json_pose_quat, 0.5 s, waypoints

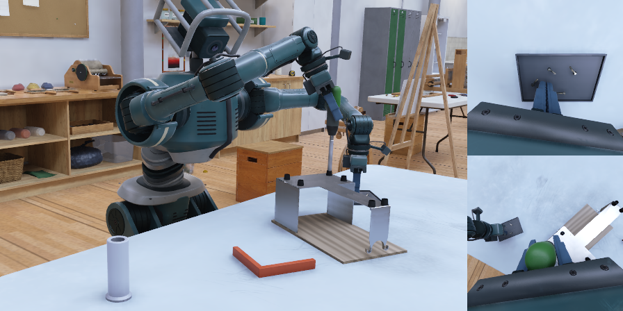R 441 98 283, 38 27 -89, 58 -82 0, 32. L 379 352 15, 0 0 -100, 52 -85 0, 2. Base. Camera 1180 -1194 465, -63 75 -20, 76 65 2
{"right": {"position": [0.441, 0.098, 0.283], "rotation": [0.071, -0.925, -0.295, -0.229], "gripper": 0.032}, "left": {"position": [0.379, 0.352, 0.015], "rotation": [0.000, -0.963, -0.271, 0.000], "gripper": 0.002}, "base": [0.000, 0.000, 0.000]}

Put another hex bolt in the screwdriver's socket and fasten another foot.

{"right": {"position": [0.439, 0.096, 0.283], "rotation": [0.072, -0.924, -0.295, -0.230], "gripper": 0.000}, "left": {"position": [0.379, 0.352, 0.014], "rotation": [0.000, -0.962, -0.271, -0.001], "gripper": 0.000}}
